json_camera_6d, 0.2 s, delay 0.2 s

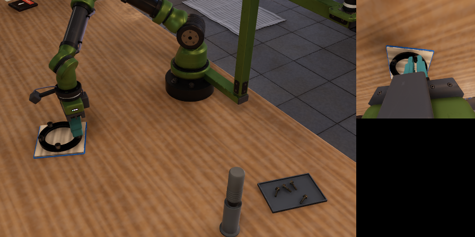R -292 33 1157, -1 78 63, 42 57 -70, 11. Camera 802, 0 -78 -63
{"arm": {"position": [-0.292, 0.033, 1.157], "rotation": [0.906, -0.259, 0.335, 0.423, 0.573, -0.702], "gripper": 0.011}}

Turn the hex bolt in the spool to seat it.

{"arm": {"position": [-0.292, 0.035, 1.158], "rotation": [1.000, -0.008, 0.020, 0.021, 0.632, -0.775], "gripper": 0.009}}
